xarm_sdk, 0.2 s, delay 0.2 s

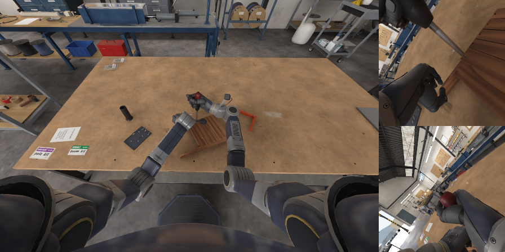R 575 20 245, -23 97 3, 97 23 6, 0, tips 35 65 102, 20 38 68, 6 37 68, -9 32 64, -22 30 62. L 550 53 53, -2 17 -98, -99 -13 0, 1, tips 17 -35 106, 18 -59 108, 6 -44 74, -10 -40 66, -21 -39 60. Base. Head 0 55. Camera 107 0 699, 57 0 -82, 0 -100 0
right.set_servo_cartesian([574.7, 20.2, 245.0, 59.7, -86.1, -136.5])
right.set_gripper_position(0)
right.move_thumb(35.1, 65.3, 102.0)
right.move_index(20.1, 38.0, 68.3)
right.move_middle(5.8, 36.8, 68.3)
right.move_ring(-9.4, 31.7, 64.3)
right.move_little(-21.6, 30.4, 61.8)
left.set_servo_cartesian([549.9, 52.7, 52.6, -179.8, 10.1, -82.5])
left.set_gripper_position(7)
left.move_thumb(17.2, -35.4, 106.3)
left.move_index(18.2, -58.7, 108.2)
left.move_middle(6.1, -43.7, 73.8)
left.move_ring(-9.7, -40.3, 66.3)
left.move_little(-20.8, -39.0, 60.1)
base.move(0.0, 0.0, 0.0)
head.move(-0.1, 54.9)

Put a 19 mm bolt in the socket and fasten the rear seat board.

right.set_servo_cartesian([575.1, 20.0, 242.5, 64.4, -86.4, -141.2])
right.move_thumb(33.8, 71.4, 98.0)
right.move_index(21.2, 45.7, 55.2)
right.move_middle(6.2, 42.8, 56.3)
right.move_ring(-10.0, 40.8, 53.3)
right.move_little(-22.3, 39.4, 48.8)
left.set_servo_cartesian([549.8, 52.8, 52.7, -179.8, 10.1, -82.5])
left.move_thumb(17.3, -35.8, 106.5)
left.move_index(18.1, -57.9, 108.1)
left.move_middle(5.7, -44.0, 73.8)
left.move_ring(-9.8, -40.0, 66.1)
left.move_little(-20.6, -39.0, 60.1)
